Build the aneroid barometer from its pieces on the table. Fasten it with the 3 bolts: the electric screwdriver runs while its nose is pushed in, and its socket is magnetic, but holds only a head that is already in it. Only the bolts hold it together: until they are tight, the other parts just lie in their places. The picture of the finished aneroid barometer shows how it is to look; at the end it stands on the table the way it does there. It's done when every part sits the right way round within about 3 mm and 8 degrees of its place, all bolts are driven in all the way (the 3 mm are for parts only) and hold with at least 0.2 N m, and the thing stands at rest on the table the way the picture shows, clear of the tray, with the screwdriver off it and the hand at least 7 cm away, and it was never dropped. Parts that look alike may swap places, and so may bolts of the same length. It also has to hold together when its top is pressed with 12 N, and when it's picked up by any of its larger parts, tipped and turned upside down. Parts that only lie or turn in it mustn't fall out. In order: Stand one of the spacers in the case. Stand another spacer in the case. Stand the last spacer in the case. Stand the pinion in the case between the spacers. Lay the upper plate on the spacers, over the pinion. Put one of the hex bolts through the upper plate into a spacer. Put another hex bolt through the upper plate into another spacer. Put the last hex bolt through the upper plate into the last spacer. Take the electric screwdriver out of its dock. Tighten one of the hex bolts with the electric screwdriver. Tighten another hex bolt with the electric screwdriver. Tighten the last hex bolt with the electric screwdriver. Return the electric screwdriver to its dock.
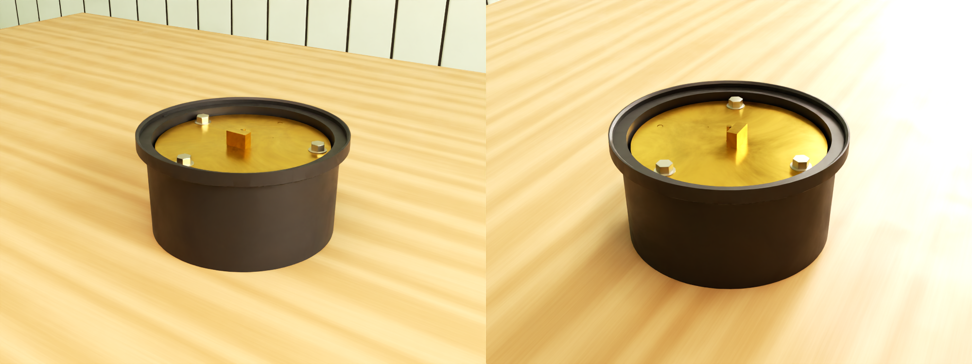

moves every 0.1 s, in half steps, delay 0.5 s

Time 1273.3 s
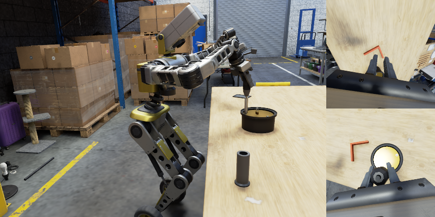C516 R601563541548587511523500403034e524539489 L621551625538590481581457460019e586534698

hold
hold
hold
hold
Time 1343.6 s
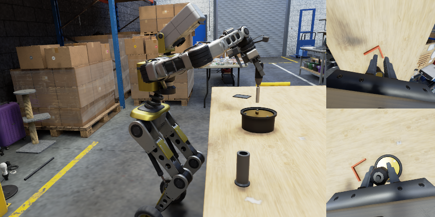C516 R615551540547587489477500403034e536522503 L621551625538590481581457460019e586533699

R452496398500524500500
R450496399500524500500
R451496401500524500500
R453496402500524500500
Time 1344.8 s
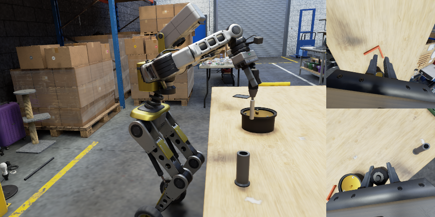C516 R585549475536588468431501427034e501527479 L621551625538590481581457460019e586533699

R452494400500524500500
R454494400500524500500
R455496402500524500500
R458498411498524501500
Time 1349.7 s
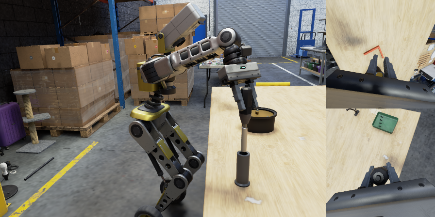C516 R557555417516588454405500467034e490531476 L621551625538590481581457460019e586533699

R500544500e493508498
R498530501 Le501502497
R499520503e496502500
R501514502 Le503506497
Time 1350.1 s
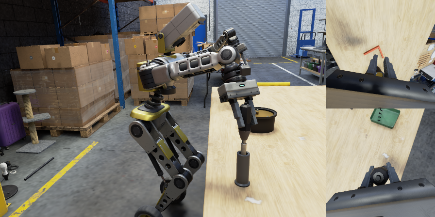C516 R557568418516588454405500467034e486536475 L621551625538590481581457460019e586533699

R500502500
hold
R498500501
hold
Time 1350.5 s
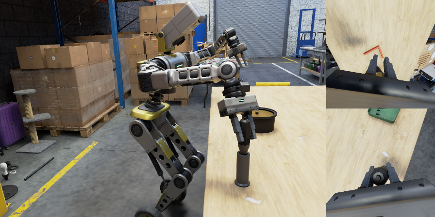C516 R557579417516588454405500467034e485539475 L621551625538590481581457460019e585533699

hold
hold
R500502500500502500516
hold
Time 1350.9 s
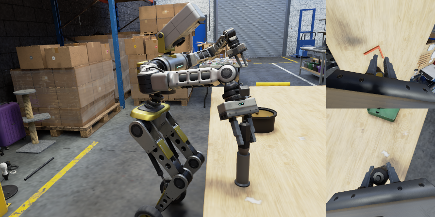C516 R557581418516588454405500467034e485540475 L621551625538590481581457460019e586534699

hold
hold
hold
R498490505
R496480512
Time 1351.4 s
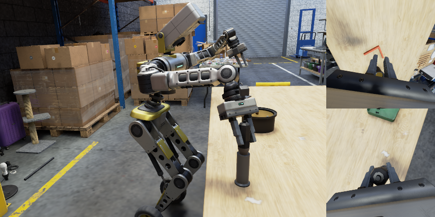C516 R557581418516587454405500468047e485540475 L621551625538590481581457460019e586534699

R495468517
R494464517
R492462518
R492462520
R495462521
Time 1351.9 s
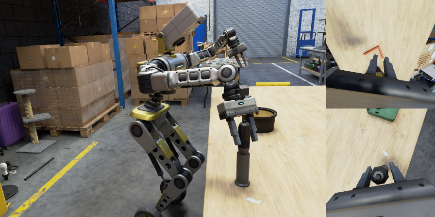C516 R557580418516587454405500468050e484540475 L621551625538590481581457460019e586534699

R495458521e494482502
R494448519 Le499500498
R494434517
R497438514
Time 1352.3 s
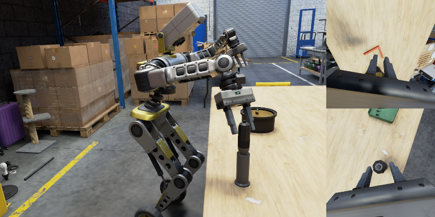C516 R556572422516587454405500468050e482538475 L621551625538590481581457460019e586534699

R496456508
R497476503
hold
hold
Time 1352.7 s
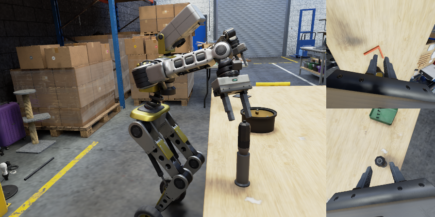C516 R554562426516587454405500468050e481535475 L621551625538590481581457460019e586534699

hold
hold
hold
hold
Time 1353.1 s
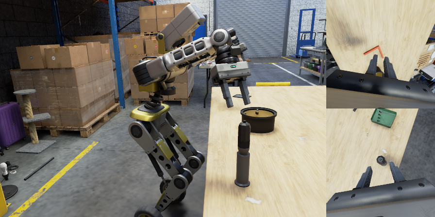C516 R554554428516588454405500468050e482532476 L621551625538590481581457460019e586534699

hold
hold
hold
hold
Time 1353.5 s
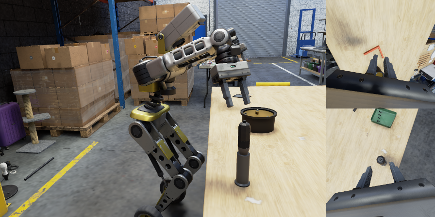C516 R554554428516587454405500468050e482532476 L621551625538590481581457460019e586534699

hold
hold
hold
hold
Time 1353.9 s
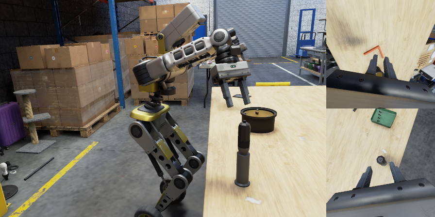C516 R554554428516587454405500468050e482532476 L621551625538590481581457460019e586534699

done
